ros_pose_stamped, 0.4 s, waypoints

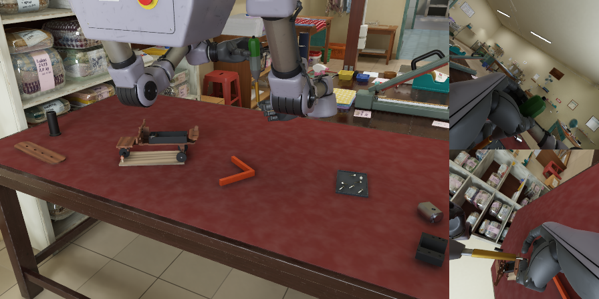R 486 -28 970, -58 82 -6, 79 54 -31, 5, tips 16 32 108, 22 61 109, 5 44 74, -11 40 66, -27 38 59. L 460 -20 1161, -50 -86 -6, -84 50 -20, 27, tips 15 -24 124, 22 -66 125, 5 -66 125, -12 -66 121, -31 -62 109. Base. Camera -652 -490 1391, 80 41 -43, 46 -89 -1
right_pose: {position: {x: 0.4857, y: -0.0278, z: 0.9702}, orientation: {x: -0.430, y: -0.585, z: -0.217, w: 0.652}}
right_gripper: {position: 0.0048}
right_thumb: {thumb_x: 0.0157, thumb_y: 0.0323, thumb_z: 0.1080}
right_index: {index_x: 0.0221, index_y: 0.0606, index_z: 0.1092}
right_middle: {middle_x: 0.0050, middle_y: 0.0437, middle_z: 0.0738}
right_ring: {ring_x: -0.0113, ring_y: 0.0400, ring_z: 0.0657}
right_little: {little_x: -0.0271, little_y: 0.0378, little_z: 0.0593}
left_pose: {position: {x: 0.4599, y: -0.0205, z: 1.1611}, orientation: {x: 0.298, y: -0.663, z: 0.402, w: 0.557}}
left_gripper: {position: 0.0271}
left_thumb: {thumb_x: 0.0154, thumb_y: -0.0242, thumb_z: 0.1243}
left_index: {index_x: 0.0222, index_y: -0.0662, index_z: 0.1252}
left_middle: {middle_x: 0.0050, middle_y: -0.0664, middle_z: 0.1250}
left_ring: {ring_x: -0.0125, ring_y: -0.0662, ring_z: 0.1214}
left_little: {little_x: -0.0312, little_y: -0.0619, little_z: 0.1091}
base: {forward: 0.0000, left: 0.0000, turn_left: 0.000}

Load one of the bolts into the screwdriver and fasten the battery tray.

right_pose: {position: {x: 0.4958, y: -0.0564, z: 0.9442}, orientation: {x: -0.406, y: -0.623, z: -0.224, w: 0.630}}
right_gripper: {position: 0.0119}
right_thumb: {thumb_x: 0.0157, thumb_y: 0.0263, thumb_z: 0.1085}
right_index: {index_x: 0.0231, index_y: 0.0662, index_z: 0.1097}
right_middle: {middle_x: 0.0050, middle_y: 0.0437, middle_z: 0.0740}
right_ring: {ring_x: -0.0114, ring_y: 0.0400, ring_z: 0.0655}
right_little: {little_x: -0.0271, little_y: 0.0378, little_z: 0.0595}
left_pose: {position: {x: 0.4362, y: -0.0108, z: 1.1487}, orientation: {x: 0.314, y: -0.649, z: 0.388, w: 0.574}}
left_gripper: {position: 0.0124}
left_thumb: {thumb_x: 0.0201, thumb_y: -0.0585, thumb_z: 0.1121}
left_index: {index_x: 0.0202, index_y: -0.0456, index_z: 0.1184}
left_middle: {middle_x: 0.0050, middle_y: -0.0593, middle_z: 0.1229}
left_ring: {ring_x: -0.0135, ring_y: -0.0631, ring_z: 0.1206}
left_little: {little_x: -0.0310, little_y: -0.0619, little_z: 0.1091}
base: {forward: 0.0000, left: 0.0001, turn_left: 0.000}
